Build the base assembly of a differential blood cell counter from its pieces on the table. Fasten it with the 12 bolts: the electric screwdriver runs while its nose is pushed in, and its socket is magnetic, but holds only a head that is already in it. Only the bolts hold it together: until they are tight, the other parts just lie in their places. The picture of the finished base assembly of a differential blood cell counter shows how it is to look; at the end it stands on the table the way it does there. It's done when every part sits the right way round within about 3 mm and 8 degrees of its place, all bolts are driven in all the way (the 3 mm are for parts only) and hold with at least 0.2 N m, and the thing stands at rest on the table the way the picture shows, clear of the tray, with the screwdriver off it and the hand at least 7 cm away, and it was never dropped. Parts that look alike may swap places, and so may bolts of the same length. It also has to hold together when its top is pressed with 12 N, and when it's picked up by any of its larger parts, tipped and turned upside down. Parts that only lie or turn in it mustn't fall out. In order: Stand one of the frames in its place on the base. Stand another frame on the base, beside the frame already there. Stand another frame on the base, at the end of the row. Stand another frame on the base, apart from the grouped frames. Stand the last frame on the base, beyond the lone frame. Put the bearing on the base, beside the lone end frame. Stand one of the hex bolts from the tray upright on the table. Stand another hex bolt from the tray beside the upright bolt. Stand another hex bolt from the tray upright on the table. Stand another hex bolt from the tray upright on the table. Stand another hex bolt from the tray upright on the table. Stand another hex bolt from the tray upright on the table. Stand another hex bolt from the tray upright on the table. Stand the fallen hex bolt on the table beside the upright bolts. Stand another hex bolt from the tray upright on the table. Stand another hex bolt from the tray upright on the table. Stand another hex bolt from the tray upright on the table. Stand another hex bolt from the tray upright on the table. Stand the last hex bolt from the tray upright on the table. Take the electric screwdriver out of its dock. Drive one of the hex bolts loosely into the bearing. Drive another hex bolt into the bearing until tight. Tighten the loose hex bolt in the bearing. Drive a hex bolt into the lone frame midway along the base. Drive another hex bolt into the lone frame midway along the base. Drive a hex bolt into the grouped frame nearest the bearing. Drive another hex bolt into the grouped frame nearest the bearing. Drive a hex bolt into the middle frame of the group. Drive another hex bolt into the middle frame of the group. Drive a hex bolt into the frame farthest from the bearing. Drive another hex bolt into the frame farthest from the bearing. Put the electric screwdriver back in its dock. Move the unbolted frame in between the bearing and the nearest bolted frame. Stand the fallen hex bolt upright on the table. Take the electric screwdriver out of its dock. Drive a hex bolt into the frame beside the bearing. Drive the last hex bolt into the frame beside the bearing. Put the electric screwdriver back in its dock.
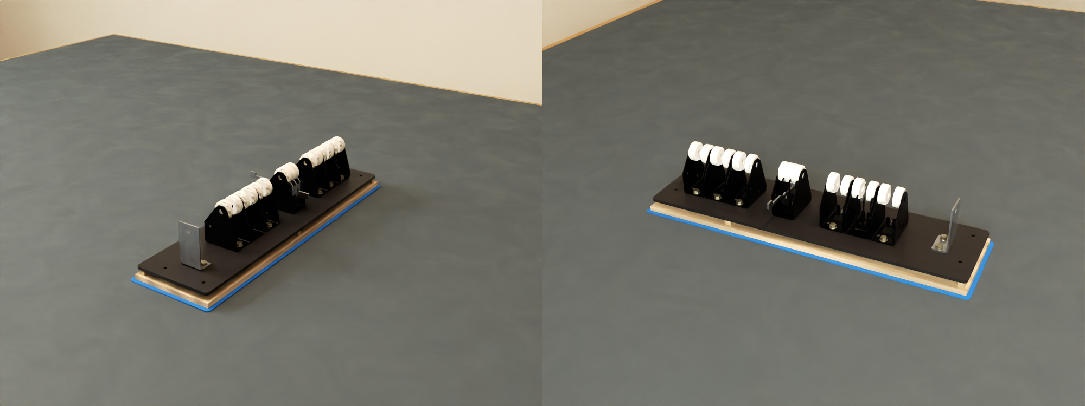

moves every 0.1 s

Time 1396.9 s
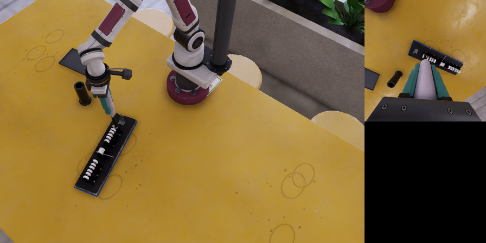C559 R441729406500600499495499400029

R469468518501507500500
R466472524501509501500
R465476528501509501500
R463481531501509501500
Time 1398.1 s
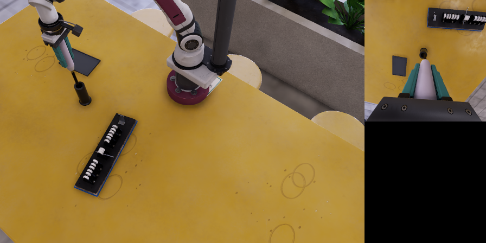C559 R406718443499600500461500408029

R499535506
R500540502
R500541501
R500535500
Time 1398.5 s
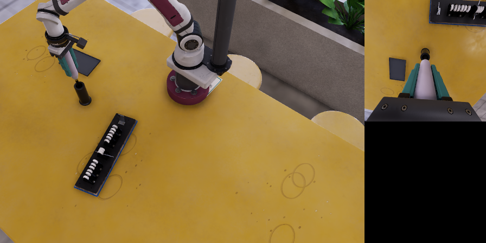C559 R405734445499600501460501408029

R500527500
R500519500
R499514500
R499511500
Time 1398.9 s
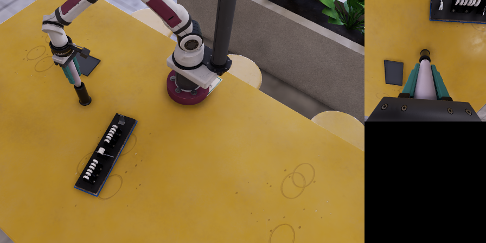C559 R405744445499600501460500408029

R500509500
R500506500
R499504500
hold
